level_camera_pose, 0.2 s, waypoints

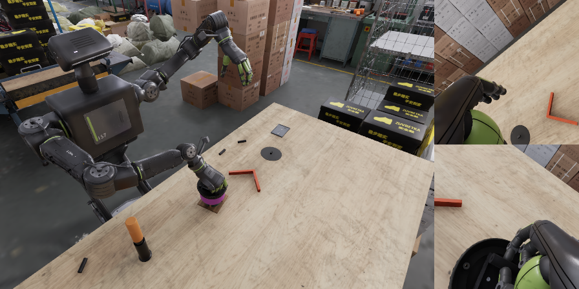R -9 775 656, 6 98 19, 86 5 -50, 2, tips 17 34 106, 20 57 108, 7 45 63, -10 42 56, -22 42 51. L 64 416 921, 0 100 0, -74 0 67, 96, tips 15 12 123, 21 -106 124, 4 -106 125, -13 -107 122, -28 -104 102. Base. Camera 884, -1 64 77, 100 1 0
R498694414506598519586505450002t500500500i500500500m500500500r500500500l500500500 L516604480500600500426500567096t500500500i500500500m500500500r500500500l500500500 B500500500

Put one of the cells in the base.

R498694414506598519586505450000t501504498i501492496m500500501
